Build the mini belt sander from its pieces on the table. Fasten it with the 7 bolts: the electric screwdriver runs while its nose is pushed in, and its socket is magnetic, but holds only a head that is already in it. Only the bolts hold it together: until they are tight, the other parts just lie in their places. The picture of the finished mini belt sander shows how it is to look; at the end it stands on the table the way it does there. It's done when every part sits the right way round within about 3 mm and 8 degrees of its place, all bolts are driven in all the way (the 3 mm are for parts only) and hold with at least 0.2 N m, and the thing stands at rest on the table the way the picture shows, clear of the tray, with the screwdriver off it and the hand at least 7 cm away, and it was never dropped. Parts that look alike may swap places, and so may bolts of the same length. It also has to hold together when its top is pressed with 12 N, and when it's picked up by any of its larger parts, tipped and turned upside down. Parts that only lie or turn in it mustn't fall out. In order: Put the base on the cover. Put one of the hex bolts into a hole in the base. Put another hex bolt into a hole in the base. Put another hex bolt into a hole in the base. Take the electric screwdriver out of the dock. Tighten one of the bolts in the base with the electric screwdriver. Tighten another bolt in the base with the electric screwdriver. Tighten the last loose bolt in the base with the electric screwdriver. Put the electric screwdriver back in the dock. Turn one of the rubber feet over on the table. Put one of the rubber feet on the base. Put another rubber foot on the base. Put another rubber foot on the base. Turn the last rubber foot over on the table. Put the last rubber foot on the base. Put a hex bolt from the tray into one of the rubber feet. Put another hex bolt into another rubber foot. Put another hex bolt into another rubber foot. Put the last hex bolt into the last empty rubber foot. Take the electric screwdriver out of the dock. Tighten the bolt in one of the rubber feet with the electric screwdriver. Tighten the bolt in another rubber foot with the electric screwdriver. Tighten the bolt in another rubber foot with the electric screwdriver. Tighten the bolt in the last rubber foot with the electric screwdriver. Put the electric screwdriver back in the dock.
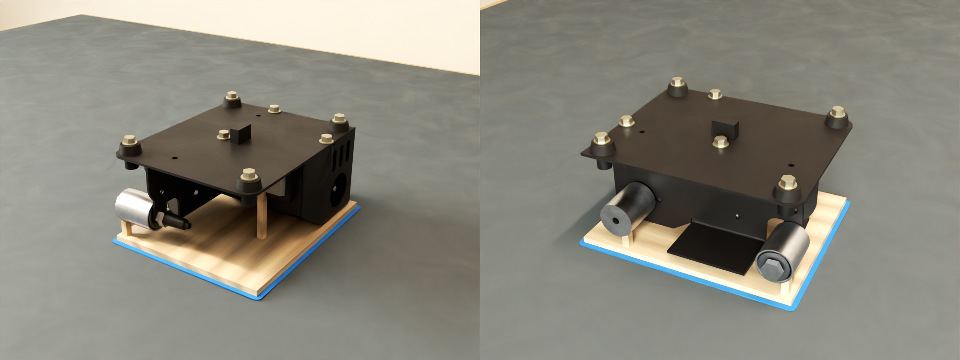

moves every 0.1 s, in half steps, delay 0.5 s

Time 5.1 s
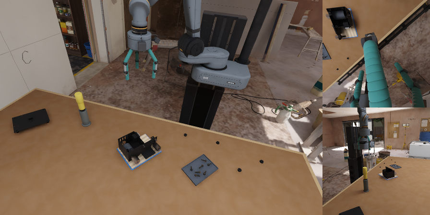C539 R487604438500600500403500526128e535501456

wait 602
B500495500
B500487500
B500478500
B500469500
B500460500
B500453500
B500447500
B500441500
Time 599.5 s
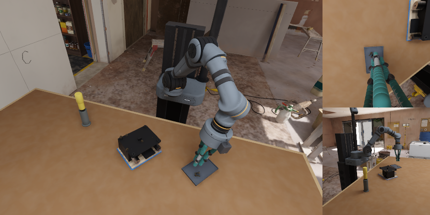C539 R551650352476597495406478526015e548555406

R436484506484516532500
R437486509484516532500
R438488510484516532500
R439490509481514533500
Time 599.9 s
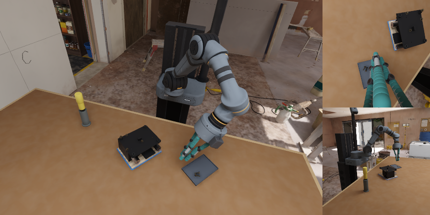C539 R536645354453588491418460541015e549554408

R439492509481512533500
R439494509479512532500
R439496509479510532500
R440496507479510532500
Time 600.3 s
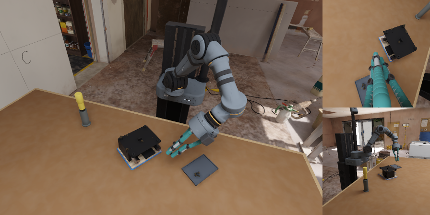C539 R524642355436576489431450553015e550554409

R439498509478510529500
R439502509478508529500
R441508510478506529500
R446512510479504527500
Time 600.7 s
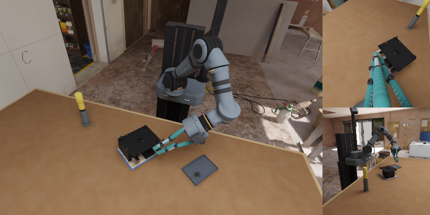C539 R511640357419557486450445567015e552556406

R457520507482502522500
R469528505486502515500
R482530503492502509500
R493524500
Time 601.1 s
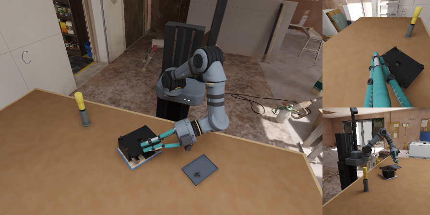C539 R497640360407532484468448579015e553565398

R499514502
hold
R500502500
hold
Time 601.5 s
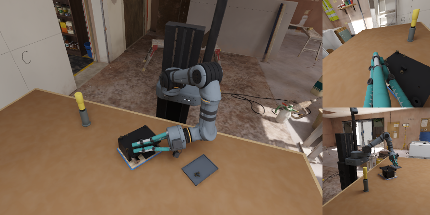C539 R490645361403519483476453585015e553574392

hold
hold
hold
hold
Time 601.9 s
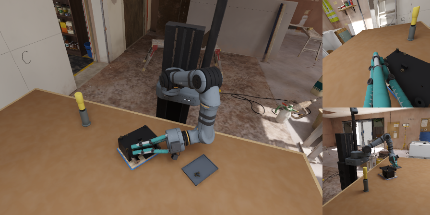C539 R489648361403518483476453585015e553578389

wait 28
R502502501
hold
R502504501
R500504500
R500504500
R500504500
R500504500
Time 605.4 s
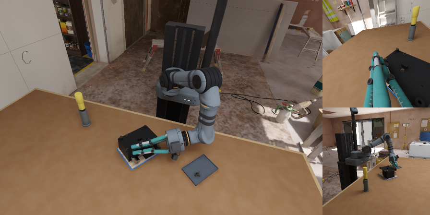C539 R489648361403518483476453585015e553578389

R501504498
R500504500
R500506500
R500506500
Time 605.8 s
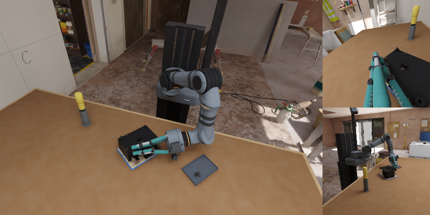C539 R489649361403518483476453585015e554579389

R501506498
R501504498
R500504500
hold
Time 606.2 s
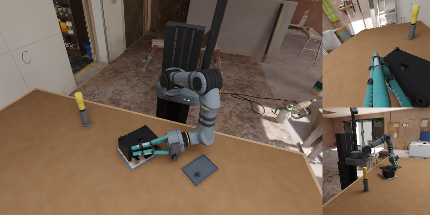C539 R490650361403518483476453585015e554579389

R500504500
R500504500
R500506500
hold
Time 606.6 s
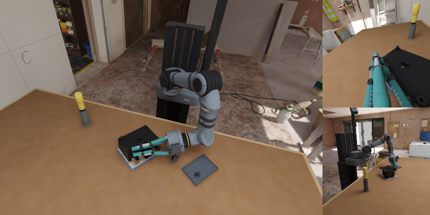C539 R490651361403518483476453585015e554581388

hold
hold
hold
Re487506514
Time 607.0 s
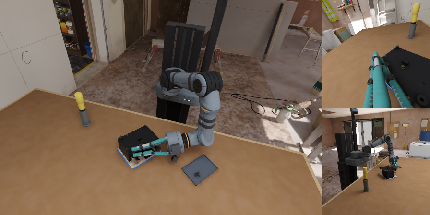C539 R490652361403518483476453585015e554581388

hold
hold
hold
hold
hold
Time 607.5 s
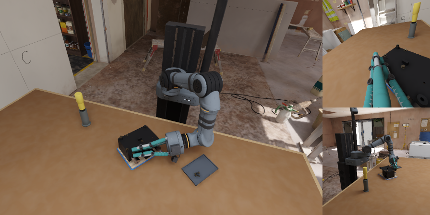C539 R490652361403518483476453585015e554582388

hold
hold
hold
hold
